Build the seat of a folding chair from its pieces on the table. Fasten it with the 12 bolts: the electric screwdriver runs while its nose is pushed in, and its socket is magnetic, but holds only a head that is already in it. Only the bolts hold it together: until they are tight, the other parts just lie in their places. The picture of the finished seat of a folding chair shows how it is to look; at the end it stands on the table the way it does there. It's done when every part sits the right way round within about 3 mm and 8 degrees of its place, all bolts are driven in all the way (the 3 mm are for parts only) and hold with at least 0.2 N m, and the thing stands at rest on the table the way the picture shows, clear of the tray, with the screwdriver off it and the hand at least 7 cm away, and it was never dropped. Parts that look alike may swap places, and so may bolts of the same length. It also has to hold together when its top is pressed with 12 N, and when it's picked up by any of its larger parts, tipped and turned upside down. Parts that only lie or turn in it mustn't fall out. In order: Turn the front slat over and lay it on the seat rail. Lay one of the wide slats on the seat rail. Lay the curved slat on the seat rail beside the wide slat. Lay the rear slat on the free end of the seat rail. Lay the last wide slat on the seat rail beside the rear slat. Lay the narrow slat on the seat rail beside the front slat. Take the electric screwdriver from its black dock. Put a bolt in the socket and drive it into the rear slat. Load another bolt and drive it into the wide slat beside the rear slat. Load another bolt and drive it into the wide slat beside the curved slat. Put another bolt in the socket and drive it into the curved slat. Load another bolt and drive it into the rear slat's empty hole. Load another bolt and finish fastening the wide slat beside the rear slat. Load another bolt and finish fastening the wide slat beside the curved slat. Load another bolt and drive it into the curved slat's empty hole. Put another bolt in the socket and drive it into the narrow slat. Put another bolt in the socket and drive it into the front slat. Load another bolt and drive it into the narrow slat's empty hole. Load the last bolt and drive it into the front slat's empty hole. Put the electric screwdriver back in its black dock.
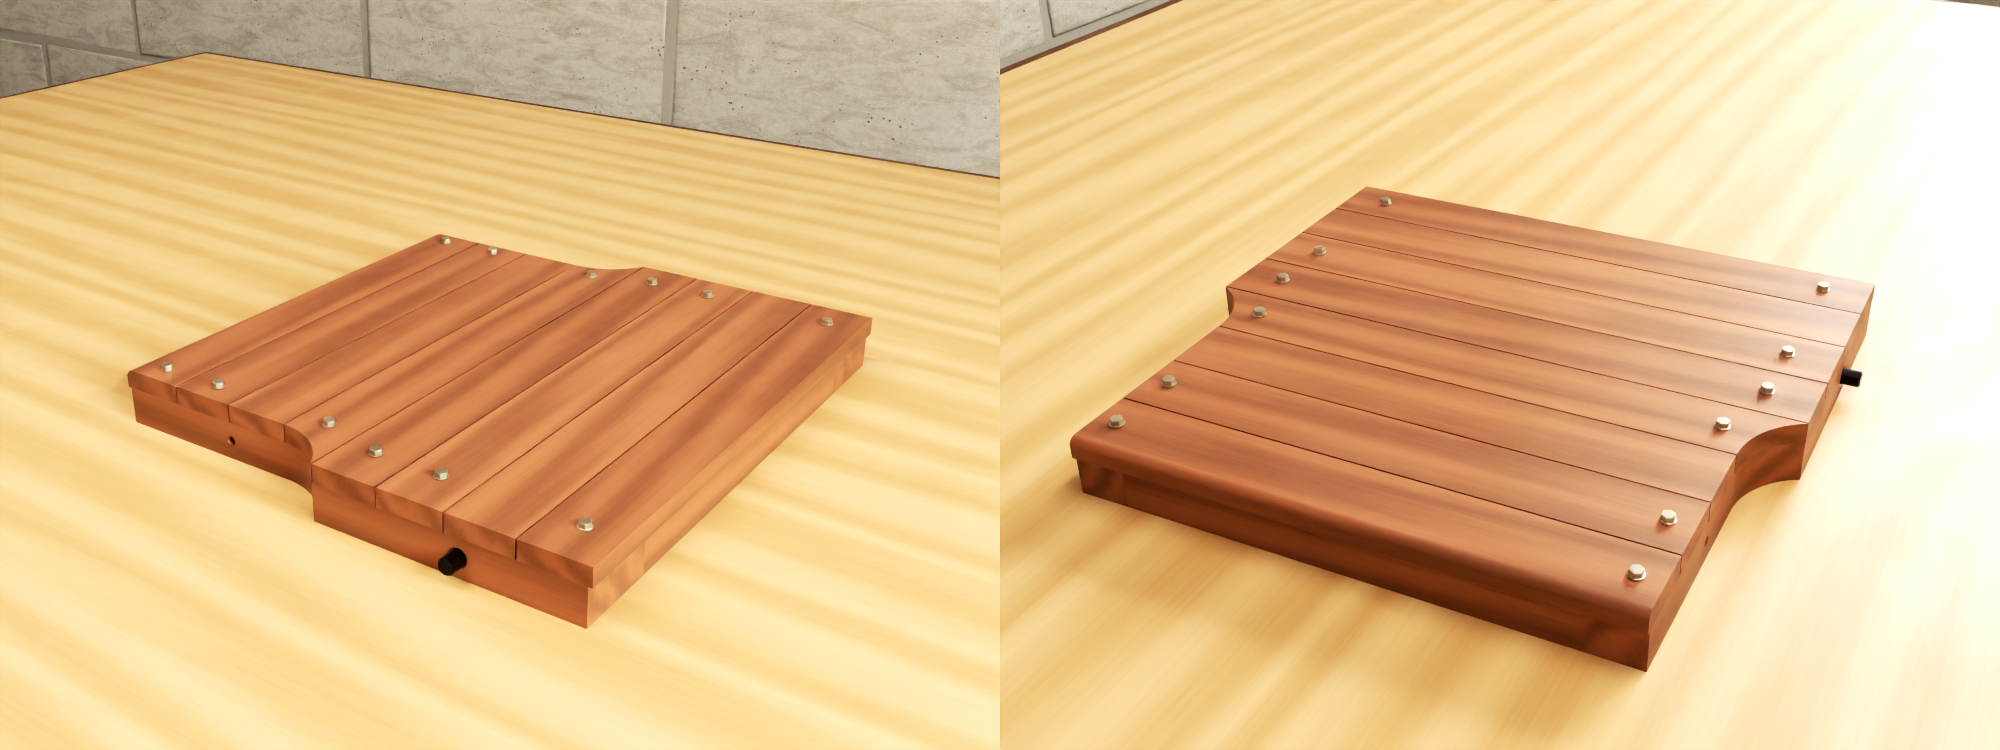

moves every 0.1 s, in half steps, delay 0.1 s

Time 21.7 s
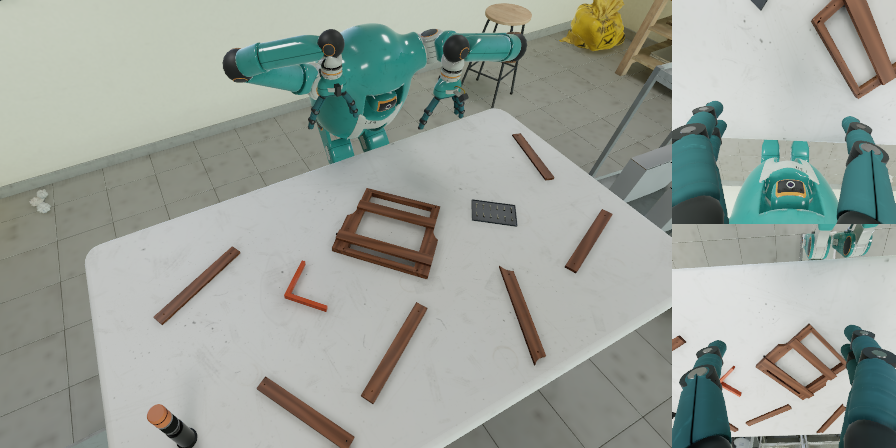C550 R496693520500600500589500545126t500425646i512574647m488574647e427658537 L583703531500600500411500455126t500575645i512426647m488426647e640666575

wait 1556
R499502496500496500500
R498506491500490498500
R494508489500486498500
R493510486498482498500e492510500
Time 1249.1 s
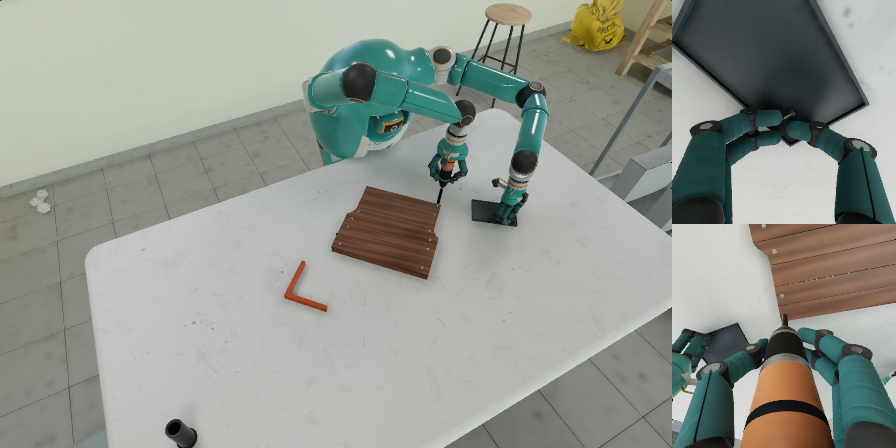C550 R584726487500600500411500546025t500478645i512522646m488519646e514641482 L641766477505599487582504558004t500511630i512490631m488490631e661699555

L500506500
R500498500
hold
Lm500498501
hold
Lm500498502
Li500498502
hold
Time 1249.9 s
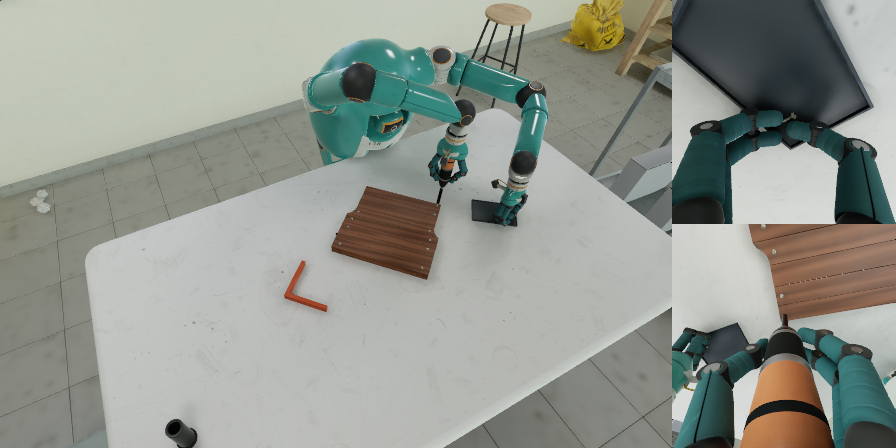C550 R584726487500600500411500546025t500478645i512522646m488519646e514640482 L641767477505599487582504558003t500511629i512491630m488491630e661698555

hold
Lm500497502
Lm500497503
Li500498502
hold
Li500498502
hold
Lm500497503
hold
Lm500496503
hold
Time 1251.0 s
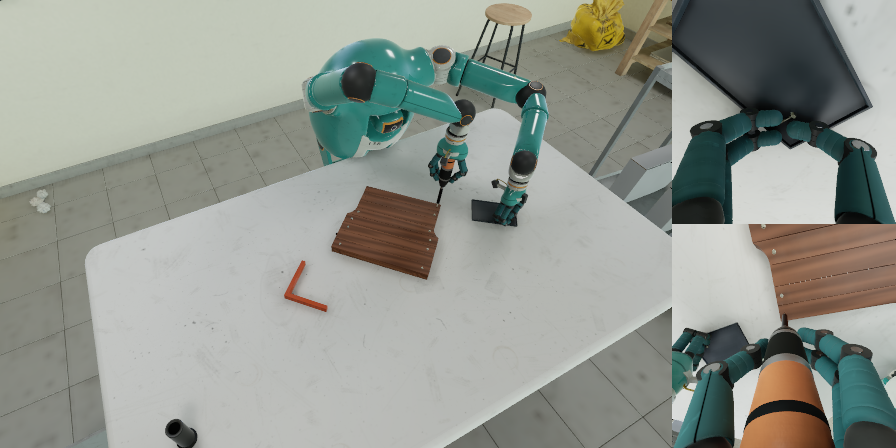C550 R584726487500600500411500546025t500478645i512522646m488519646e514640482 L641767477505599486582504558004t500511630i512490630m488491630e661698555

hold
hold
Li500497502
hold
hold
Lm500496503
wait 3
Lm500495503
hold
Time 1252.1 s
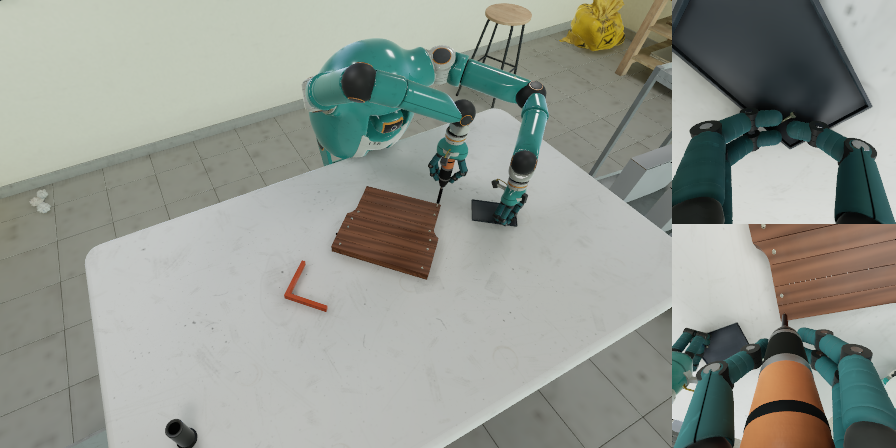C550 R584726487500600500411500546025t500478645i512522646m488519646e514640482 L641767477505599486582504558004t500511630i512490630m488490631e661698555

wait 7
Li500498503
hold
hold
Li500498502
hold
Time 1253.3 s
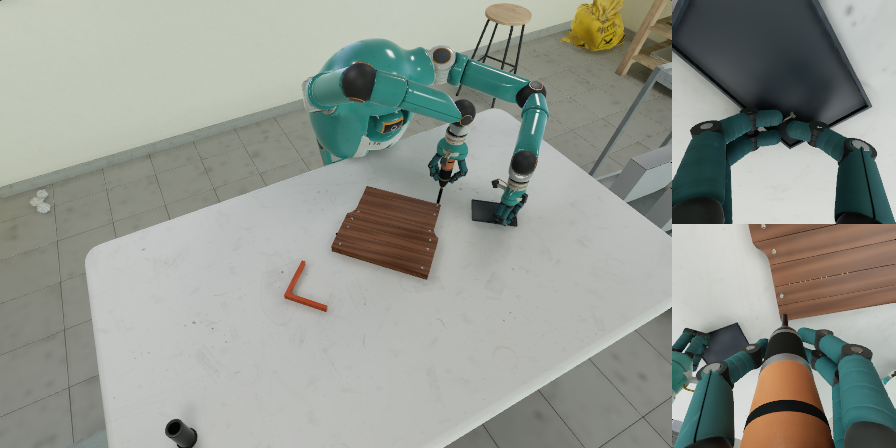C550 R584726487500600500411500546025t500478645i512522646m488519646e514640482 L641767477505599487582504558004t500511630i512490631m488490631e661698555

hold
hold
hold
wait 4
Rt500513495
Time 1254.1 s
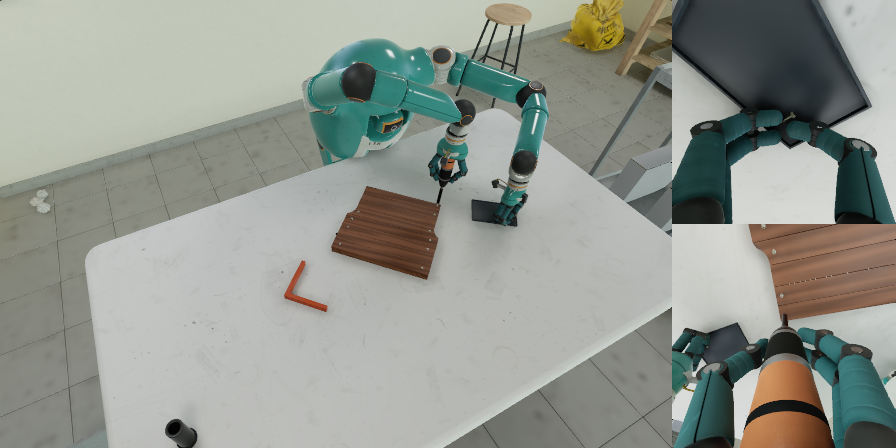C550 R584726487500600500411500546025t500478645i512522646m488519646e514640482 L641767477505599487582504558004t500511630i512490631m488490631e661698555

hold
Li500497502
Rt500514495i500486495
Lm500496503
hold
Lt500499500i500499501m500498502
R500502500 L498508500t500495500i500505500m500504500
R500506500 L498510502m500505500
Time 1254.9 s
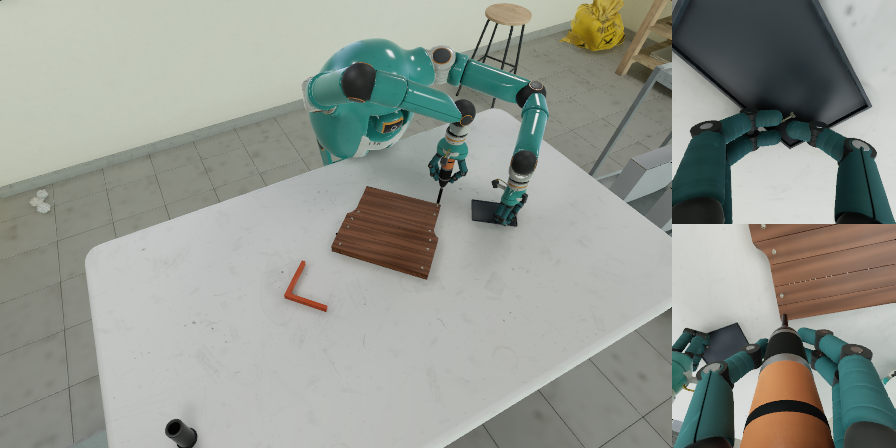C550 R584726487500600500411500546025t500478645i512522646m488519646e514641482 L641767477505599486582504558002t500510630i512491631m488491630e661698555

R500506500 Lt500495500i500505500m500505500
R500502500 Lt500499499i500501500m500501500
Lt500498498i500501500m500501500
Lt500496497i500503499m500502499
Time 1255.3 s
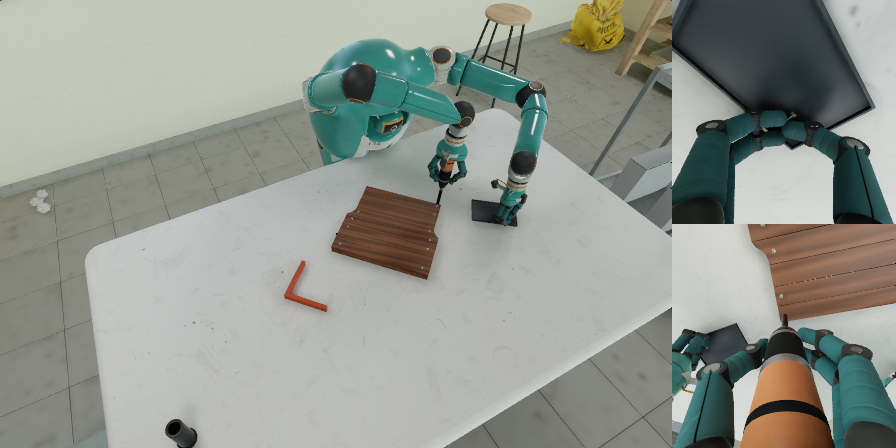C550 R583727487500600500411500546025t500478645i512522646m488519646e514641482 L641767477505599486582504558000t500507629i512494630m488495630e661698555

Lm500502499
Lt500498499i500502500m500501500
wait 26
R500500500
R500502500 L502504502
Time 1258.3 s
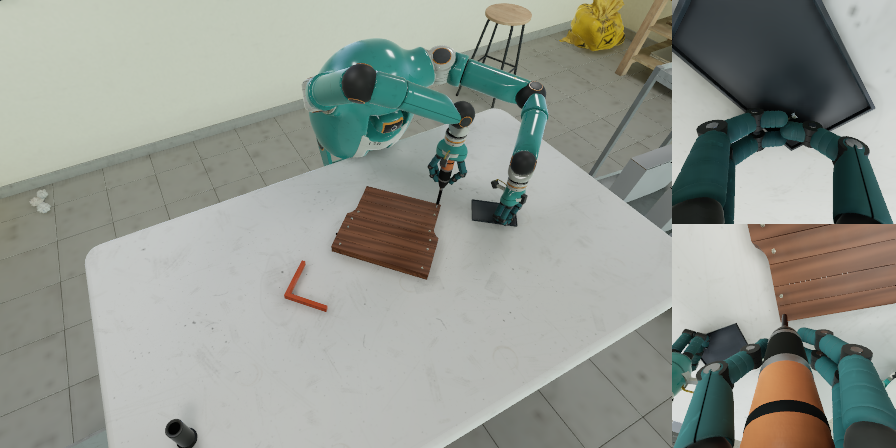C550 R583727487500600500411500546025t500478645i512522646m488519646e514641482 L641767477505599486582504558000t500505628i512495629m488496629e661698555

R500504498 L501500504
R500506498 L501494504
R500506500 L500484502
R500506500 L498472500
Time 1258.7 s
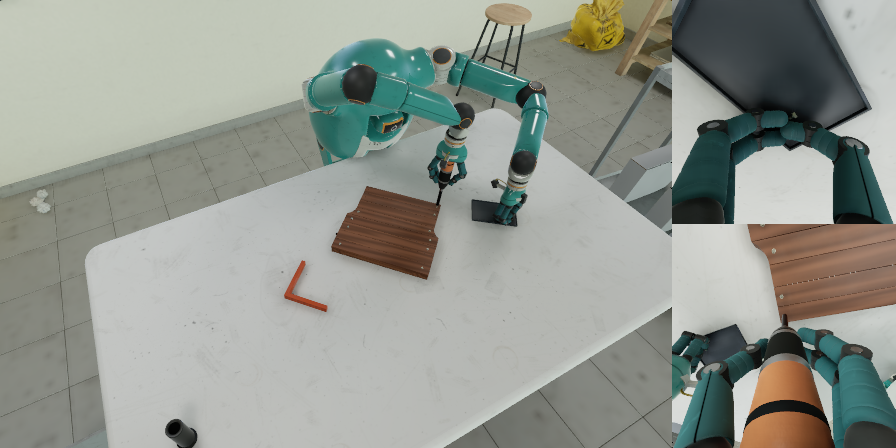C550 R583729487500600500411500546025t500478645i512522646m488519646e514642482 L641767477505599487582504558000t500505628i512496630m488495630e661698555

R500506500 L498464500500504500500
R500508500 L495462503500514500500
R500512500 L489462506498526502500
R500516500 L482470506498542502500
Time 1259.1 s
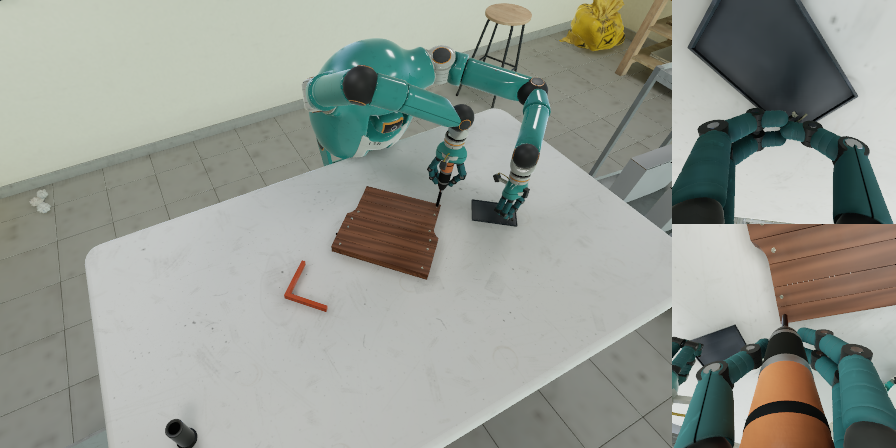C550 R583730487500600500411500546025t500478645i512522646m488519646e515642481 L640759478504599486586504552000t500505628i512496630m488495630e662694556

R498518500 L480476508498554502500
L476482509495562503500
R498514500t500515495m500491497 L473484511493566505500
Rt500515494i500485495 L471486512493568503500
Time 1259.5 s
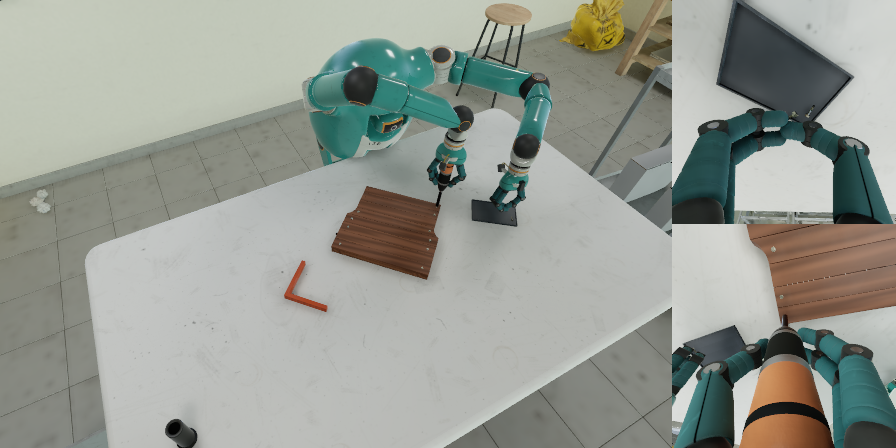C550 R583730487500600500411500546025t500478645i512522646m488519646e515642481 L635754480496598483599506513000t500505628i512496630m488495630e664693560

R498516500 L469488512491568502500
L469488512487570501500e507494516
Rt500515494 L471486510485568501500
Rt500516494i500484495m500490496 L471486510485568501500
